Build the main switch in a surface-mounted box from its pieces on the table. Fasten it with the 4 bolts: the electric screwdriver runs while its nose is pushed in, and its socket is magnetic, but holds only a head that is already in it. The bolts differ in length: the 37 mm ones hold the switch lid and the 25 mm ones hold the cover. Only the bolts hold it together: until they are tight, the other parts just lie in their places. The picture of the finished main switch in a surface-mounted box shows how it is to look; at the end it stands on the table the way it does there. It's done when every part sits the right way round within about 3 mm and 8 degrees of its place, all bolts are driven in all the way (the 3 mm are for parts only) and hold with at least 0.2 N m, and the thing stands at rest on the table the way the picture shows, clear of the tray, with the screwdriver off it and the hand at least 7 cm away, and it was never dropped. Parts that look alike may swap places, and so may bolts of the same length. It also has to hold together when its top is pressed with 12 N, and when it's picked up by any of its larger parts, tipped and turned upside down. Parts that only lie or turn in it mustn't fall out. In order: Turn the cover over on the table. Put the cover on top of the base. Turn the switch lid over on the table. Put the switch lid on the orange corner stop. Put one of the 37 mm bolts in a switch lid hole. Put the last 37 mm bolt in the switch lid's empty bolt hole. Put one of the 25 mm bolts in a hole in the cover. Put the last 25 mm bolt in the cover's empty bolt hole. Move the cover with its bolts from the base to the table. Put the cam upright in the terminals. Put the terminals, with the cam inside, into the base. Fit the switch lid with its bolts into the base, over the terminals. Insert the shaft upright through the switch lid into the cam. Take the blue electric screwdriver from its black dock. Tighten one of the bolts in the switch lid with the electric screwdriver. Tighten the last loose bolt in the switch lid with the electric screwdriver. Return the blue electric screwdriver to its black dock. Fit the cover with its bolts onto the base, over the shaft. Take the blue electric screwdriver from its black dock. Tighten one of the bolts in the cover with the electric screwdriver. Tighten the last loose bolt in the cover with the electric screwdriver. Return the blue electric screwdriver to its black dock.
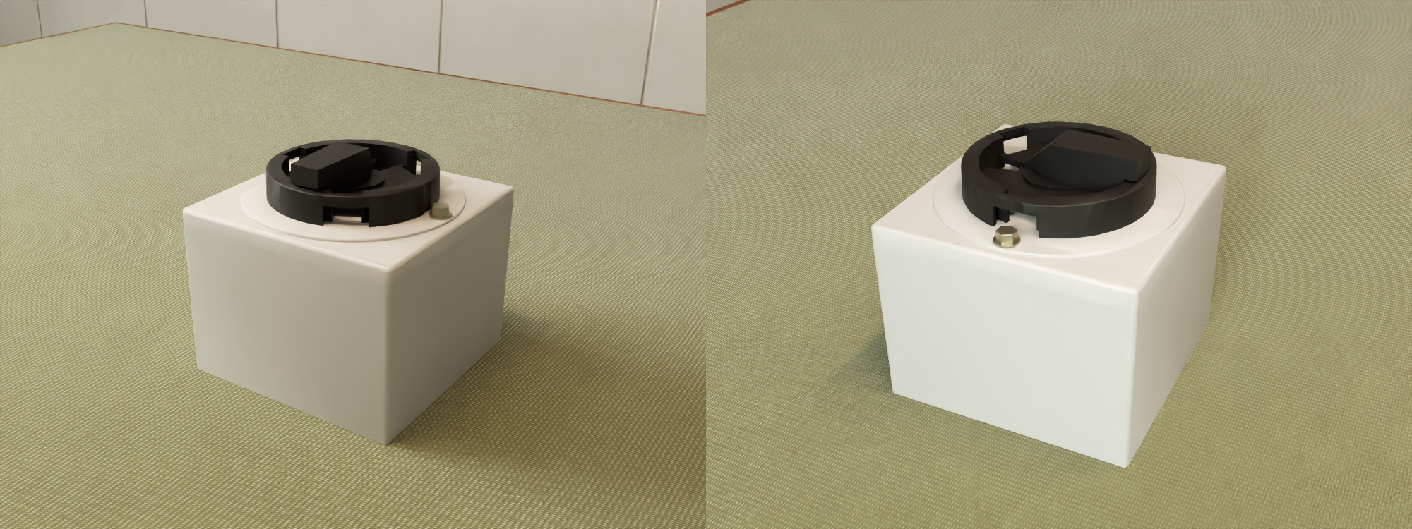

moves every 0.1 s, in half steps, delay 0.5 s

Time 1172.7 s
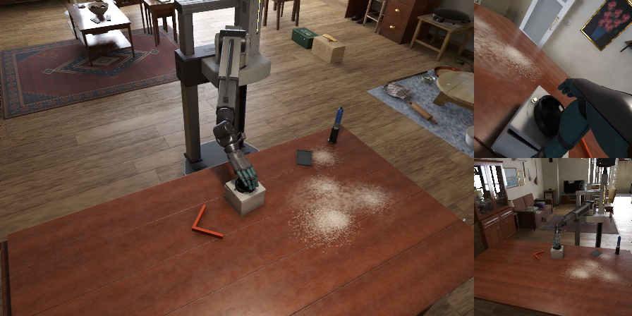C541 R518753511513598482557478421093t515476615i521621608m504622611r487622608l471616587e494705564

R500506500
R501506498t500499499
R501506498
R501506498
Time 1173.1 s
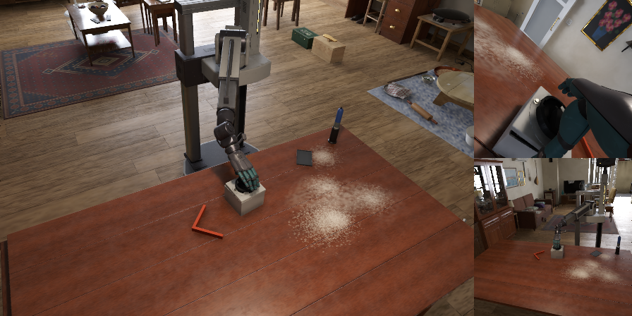C541 R519754511513598482557478421093t515474615i521621608m504622611r487622608l471617586e495706564

R500506500
R500506500
hold
R501504498
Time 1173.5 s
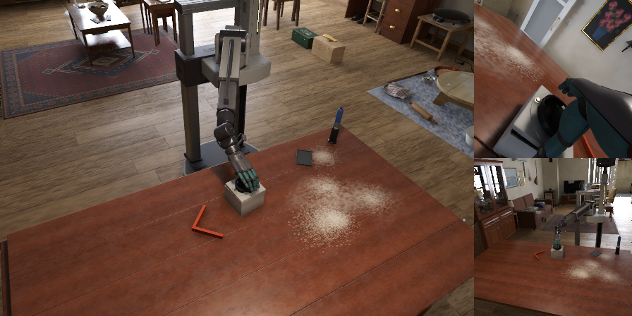C541 R519755511513598482557478421093t515472613i521621608m504622611r487622608l471617586e495707564

R501504498
R500504500
R500504500
hold
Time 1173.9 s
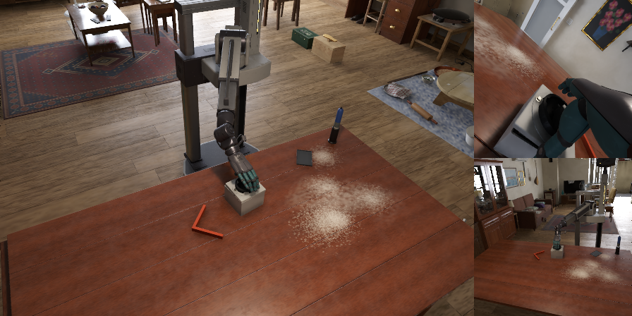C541 R519756511513598482557478421093t515471613i521621608m504622611r487622608l471617586e495708564

hold
hold
hold
hold
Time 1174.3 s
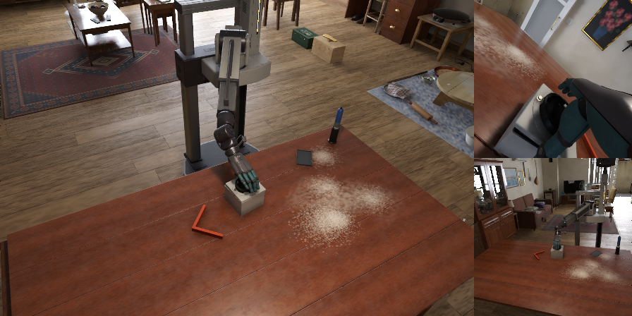C541 R519757511513598482557478421093t515471613i521621608m504622611r487622608l471617586e495709564

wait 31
Rt500503502i500497502m500498502r500499501l501497503
Rt500507503i500495504m500496504r500497503l501495505
Rm500496504r500496503
Ri500495504m500495504r500496503l500496503
Rt500501500m500496502r500495503l500498502
Rm500497502
Rt500501500
Ri500498501m500498501r500499501
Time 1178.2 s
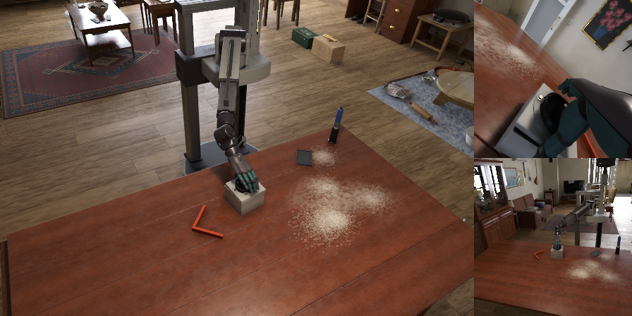C541 R519757511513598482557478421093t515477615i521617611m504619615r487620610l472612590e495709564

Rt501500501i501500500m500500499
Rt500501500m500500499
Rm500501500
hold
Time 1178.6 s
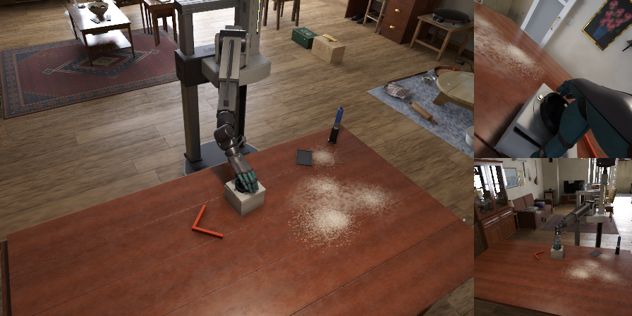C541 R519757511513598482557478421093t514479616i521613613m504615617r487615613l472611592e495709564

hold
hold
hold
hold
hold
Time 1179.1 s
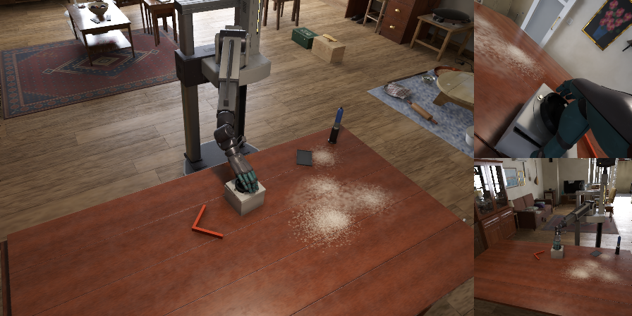C541 R519757511513598482557478421093t515481617i522613613m504615617r488615614l472610592e495709564

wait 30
R501502498
Rt500502501i500496502m500496502r500498502l500498502
R501502498t500506503i500494503m500494503r500496503l500495503
Rm500494503r500495503l500495503
Rt500503502i500496503m500495503r500493504l500496503
Ri500497502m500495503r500494503l500496503
Rt500502501i499496502m500495502l500496503
Rt500504502i499496502
Rt500505502
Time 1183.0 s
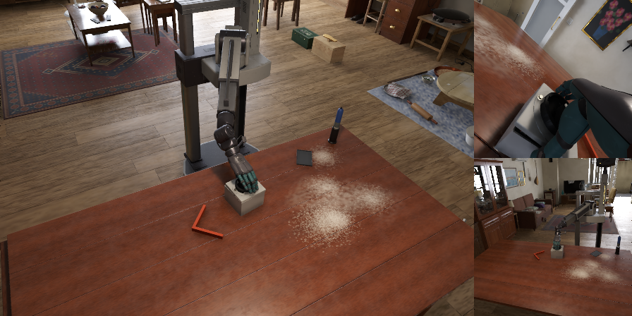C541 R519758511513598482557478421093t515484618i522609616m504611619r488612616l472607594e495709564

Rt500504501i500499501
Rt500507502i500497501m500496501
hold
hold
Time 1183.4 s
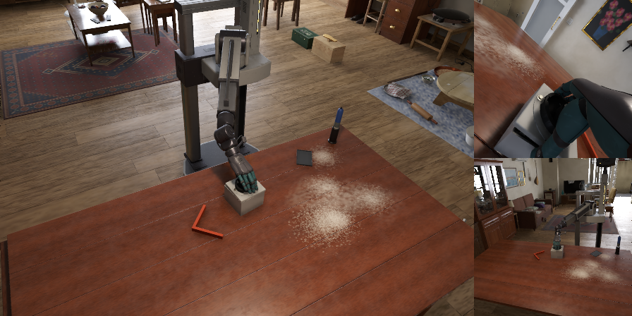C541 R519758511513598482557478421093t515484619i521606618m504608622r487608619l472602598e495709563

R500512497
hold
Ri499497501
R501514498
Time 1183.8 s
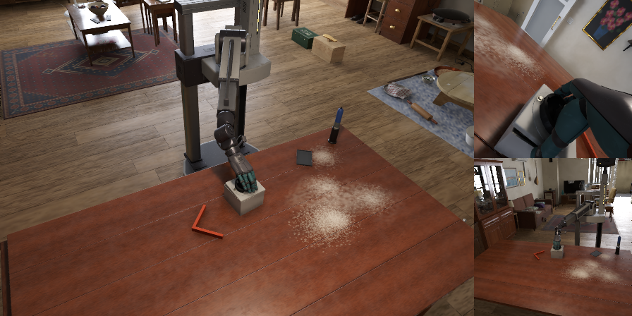C541 R519756511512598483558479421093t514487620i522605619m504608622r487607619l472601598e495708563

hold
Rt501502501
hold
R498514499
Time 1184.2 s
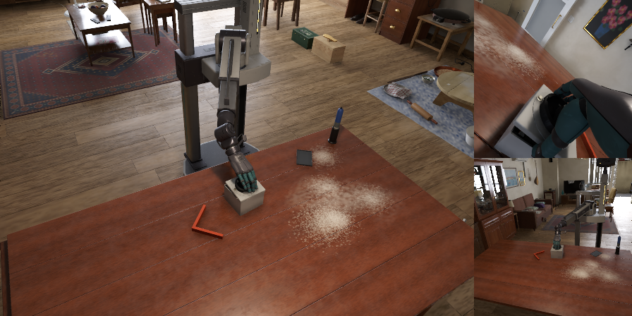C541 R519756511511598484558481421093t514489621i522606618m504609622r487608618l472601598e495707563

hold
hold
hold
hold
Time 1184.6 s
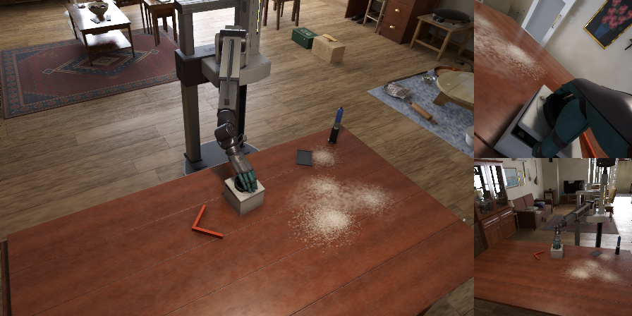C541 R519756511511598484558481421093t515490621i521605618m504608622r487609618l472601598e495707563

hold
hold
Ri500497501
hold
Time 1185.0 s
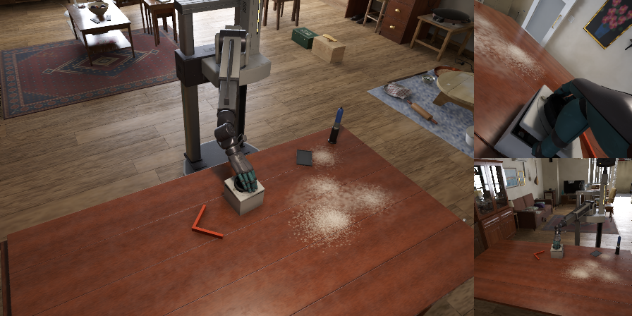C541 R519756511511598484558481421093t515491621i521605618m504608622r487609618l472601598e495707563

hold
hold
hold
hold
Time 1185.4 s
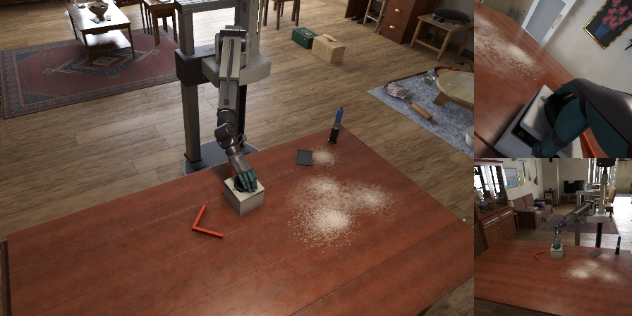C541 R519756511511598484558481421093t515491621i522605618m504608622r487609618l472601598e495707563

hold
Rt500504502i499497501
Rt500503501i499498501
Rt500502501
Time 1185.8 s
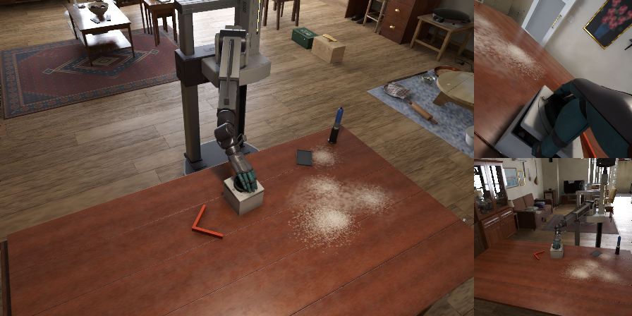C541 R519756511511598484558481421093t515491621i522604619m504608622r487609618l472601598e495707563

Rt500500501
hold
Ri500498501
hold
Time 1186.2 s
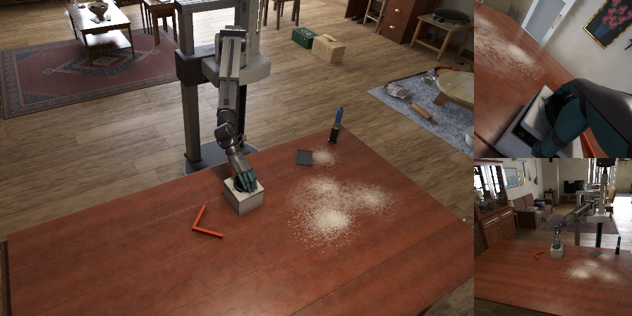C541 R519756511511598484558481421093t515491622i522604619m504607623r487609618l472601598e495707563

Rt500505502i499498501
Ri499497501
hold
hold
